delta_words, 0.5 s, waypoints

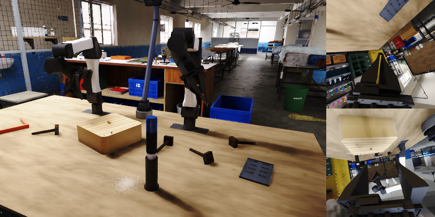R -369 276 1063, 77 59 -25, 32 -3 95, 74. L 149 204 740, 46 71 -52, 86 -49 9, 5. Camera 1220, 0 30 95, 100 -2 0

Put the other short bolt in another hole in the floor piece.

R right 0 L left 140 up 13 away 63 tipnear 1 cw 30 tipright 13 close 5
